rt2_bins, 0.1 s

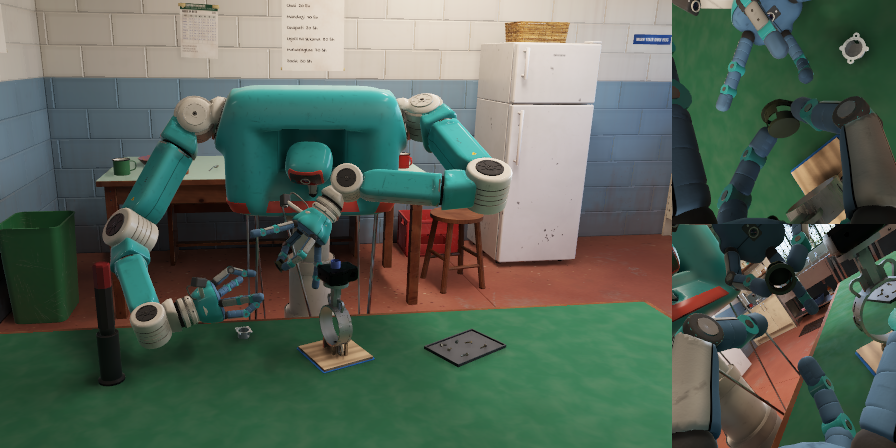R 361 -132 133, -31 92 24, 9 28 -95, 35, tips 0 -24 123, 96 0 109, 0 24 123, -96 0 109. L 356 -70 181, 31 -63 -71, -93 -36 -9, 19, tips 0 16 123, 90 0 114, 0 -17 123, -89 0 114. Base. Camera 1522 -62 587, -96 8 -27, 8 100 1

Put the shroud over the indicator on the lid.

0 129 124 127 128 128 128 184 128 128 128 128 128 128 128 128 128 128 128 128 131 134 137 137 137 135 246 128 128 128 128 128 128 128 128 128 128 128 128 128 128 128
